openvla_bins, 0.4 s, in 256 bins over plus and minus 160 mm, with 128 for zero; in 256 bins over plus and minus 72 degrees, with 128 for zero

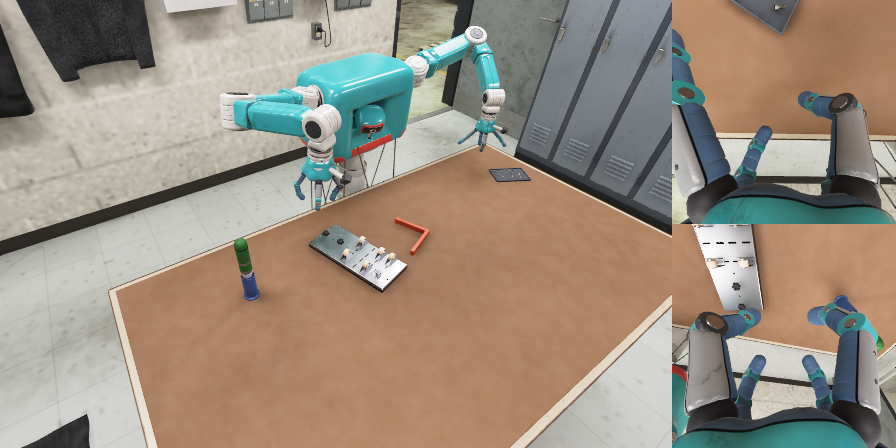R -49 -73 991, -8 71 70, -100 -3 -9, 63, tips 0 -38 123, 39 0 123, 0 39 123, -38 0 123. L 634 -342 1647, 1 77 64, -18 63 -76, 42, tips 0 28 124, 96 0 108, 0 -28 123, -92 0 112. Base. Camera 895, 0 -76 -65

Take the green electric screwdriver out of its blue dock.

62 143 111 125 141 138 129 128 128 128 128 128 128 128 128 128 128 128 128 128 128 128 128 128 128 85 128 128 128 128 128 128 128 128 128 128 128 128 128 128 128
